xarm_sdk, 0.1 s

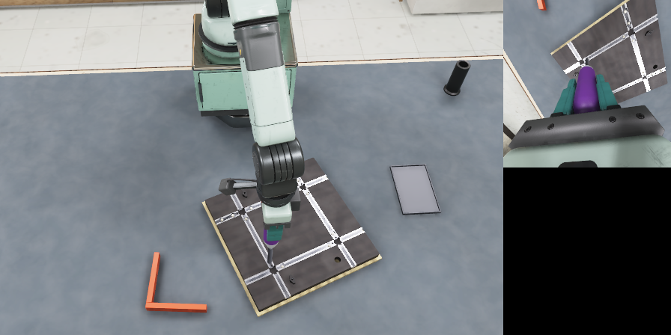R 516 37 191, 0 0 -100, -100 -4 0, 34. Camera 1001 -31 1071, -58 3 -81, 5 100 0
arm.set_servo_cartesian([516.0, 37.1, 190.7, 179.9, -0.1, -87.8])
arm.set_gripper_position(311)

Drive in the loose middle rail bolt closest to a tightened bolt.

arm.set_servo_cartesian([514.7, 36.6, 191.0, 180.0, -0.1, -87.8])
arm.set_gripper_position(222)
